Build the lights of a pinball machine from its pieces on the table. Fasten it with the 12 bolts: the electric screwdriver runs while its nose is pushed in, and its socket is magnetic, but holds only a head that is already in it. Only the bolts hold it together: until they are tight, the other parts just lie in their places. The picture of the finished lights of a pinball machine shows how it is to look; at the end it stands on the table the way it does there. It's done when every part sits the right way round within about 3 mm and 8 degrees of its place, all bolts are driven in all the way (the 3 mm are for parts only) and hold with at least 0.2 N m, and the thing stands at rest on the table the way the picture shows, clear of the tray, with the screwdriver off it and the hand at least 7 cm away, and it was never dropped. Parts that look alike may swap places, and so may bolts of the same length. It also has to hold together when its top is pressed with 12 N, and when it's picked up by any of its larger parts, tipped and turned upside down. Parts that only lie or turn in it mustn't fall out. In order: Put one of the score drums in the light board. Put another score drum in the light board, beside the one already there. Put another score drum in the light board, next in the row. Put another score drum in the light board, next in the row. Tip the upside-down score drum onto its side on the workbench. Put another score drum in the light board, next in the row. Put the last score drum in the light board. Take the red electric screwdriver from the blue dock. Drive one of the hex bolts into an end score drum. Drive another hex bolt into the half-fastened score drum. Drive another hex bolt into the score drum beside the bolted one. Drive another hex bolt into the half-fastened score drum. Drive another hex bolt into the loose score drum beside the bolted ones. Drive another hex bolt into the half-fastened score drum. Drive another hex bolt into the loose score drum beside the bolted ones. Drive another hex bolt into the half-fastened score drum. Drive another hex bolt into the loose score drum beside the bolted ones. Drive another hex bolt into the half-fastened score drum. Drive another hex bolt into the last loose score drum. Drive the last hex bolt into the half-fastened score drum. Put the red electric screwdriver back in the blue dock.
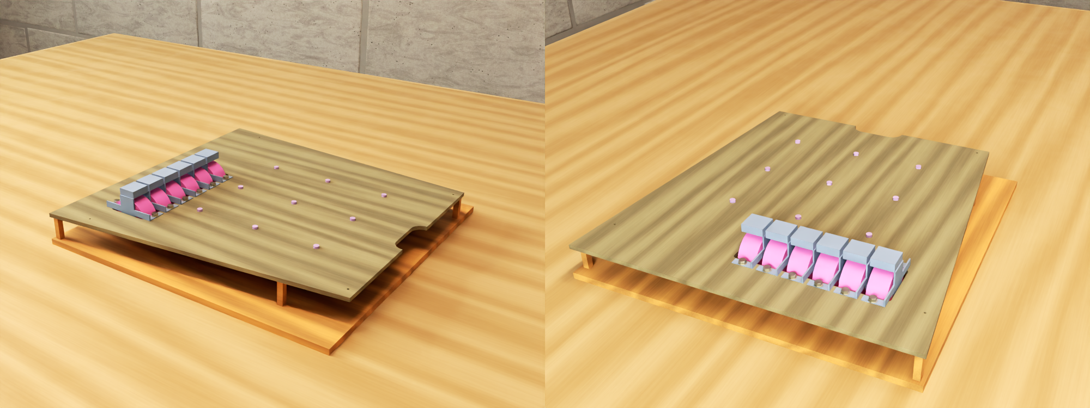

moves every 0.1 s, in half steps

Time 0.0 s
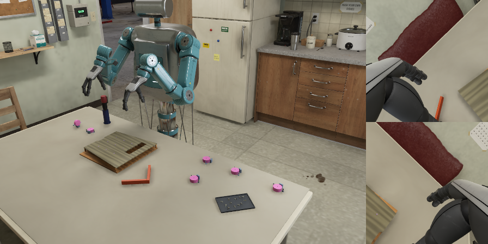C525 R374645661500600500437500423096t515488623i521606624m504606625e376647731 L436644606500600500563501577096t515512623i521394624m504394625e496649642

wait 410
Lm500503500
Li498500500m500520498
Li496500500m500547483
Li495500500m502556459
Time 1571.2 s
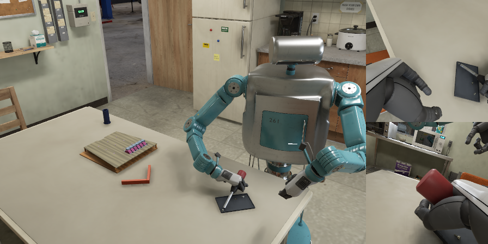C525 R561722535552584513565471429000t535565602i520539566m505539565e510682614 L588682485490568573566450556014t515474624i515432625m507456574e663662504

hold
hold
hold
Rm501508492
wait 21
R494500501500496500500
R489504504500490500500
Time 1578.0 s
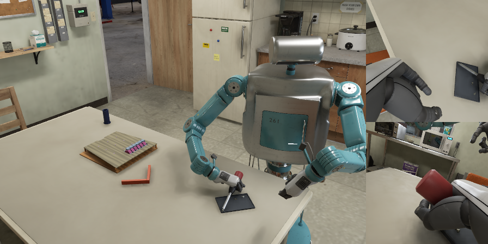C525 R558724537550585517570472435000t535565602i520539566m505539565e509681612 L588682485490568573566450556014t515474624i515432625m507456574e663662504

R499498496
R497498494
R497498494
R497498496
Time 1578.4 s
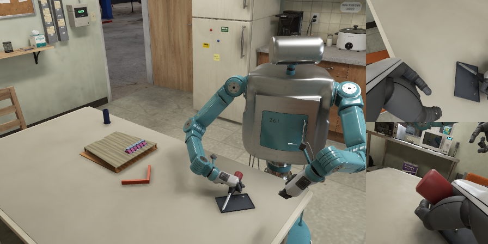C525 R557724536550585517570472435000t535565602i520539566m505539565e509681611 L588682485490568573566450556014t515474624i515432625m507456574e663662504

R499498496
R499496496
hold
R497496496i502508491
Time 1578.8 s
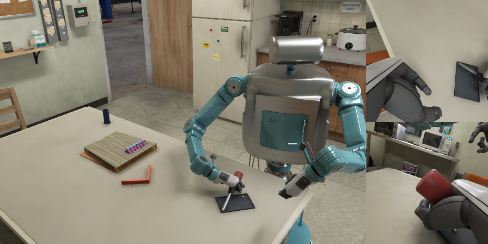C525 R557724535550585517570472434000t535565602i520539566m505539565e509681610 L588682485490568573566450556014t515474624i515432625m507456574e663662505

R499496496
R499496496
R498494498
hold
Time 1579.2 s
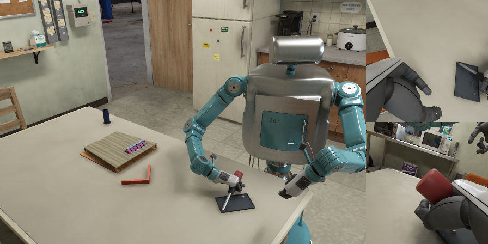C525 R557723535550585518570472434000t535565602i521539566m505539565e509681610 L588682485490568573566450556014t515474624i515432625m507456574e663662504

R498498498
R499500496
Ri501509492
R497500496
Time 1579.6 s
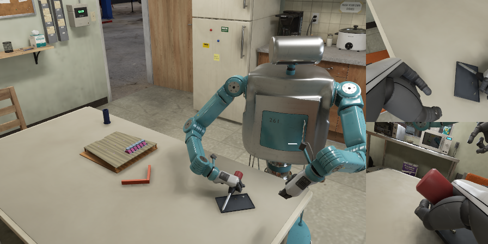C525 R557723535550585518570472434000t535565602i521539566m506539565e509681610 L588681485490568573566450556014t515474624i515432625m507456574e663662505

R498500498
hold
Ri500509492
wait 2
R497500496
Rm500508493
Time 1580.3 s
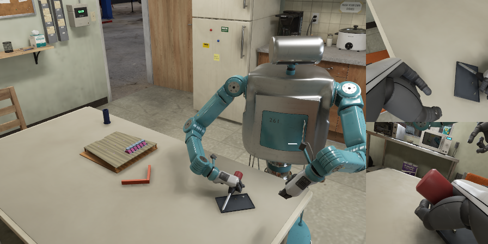C525 R557723535550585517570472434000t535565602i520539566m505539565e509681610 L588681485490568573566450556014t515474624i515432625m507456574e663662505

hold
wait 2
Ri501509492
hold
hold
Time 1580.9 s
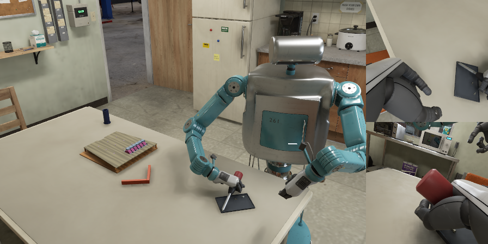C525 R557723535550585517570472434000t535565602i520539566m505539565e509681610 L588681485490568573566450556014t515474624i515432625m507456574e663662505

hold
Ri502509491m500508492
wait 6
Ri501509492
hold
R498498498
hold
R500498500
